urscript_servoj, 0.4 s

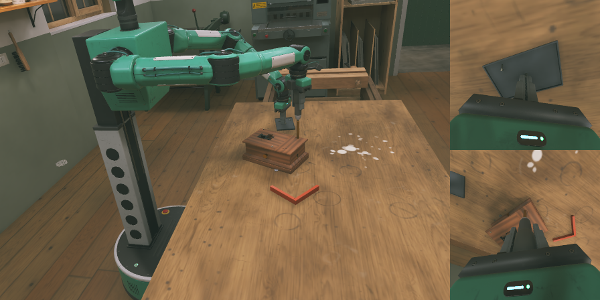R joints 89 0 -96 55 -87 84 15, 702 61 252, 0 0 -100, 65 -76 0, 35. L joints 76 50 -112 76 -92 56 9, 614 413 15, 0 0 -100, -34 -94 0, 2. Torso joints 705. Base. Camera 738 -1306 801, -23 85 -48, 97 21 -10
servoj([1.5571, 0.0019, -1.6795, 0.9641, -1.5246, 1.4736, 0.2563]) # right
rq_move(173) # right
servoj([1.3288, 0.8712, -1.9555, 1.3333, -1.6018, 0.9769, 0.1626]) # left
rq_move(251) # left
set_torso([0.705])
set_base([0.000, 0.000, 0.0000])

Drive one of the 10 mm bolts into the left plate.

servoj([1.5577, 0.0051, -1.6777, 0.9707, -1.5244, 1.4699, 0.2594]) # right
rq_move(196) # right
servoj([1.3537, 0.8967, -1.9494, 1.3881, -1.6140, 0.9861, 0.1762]) # left
rq_move(255) # left
set_base([0.000, 0.000, 0.0001])
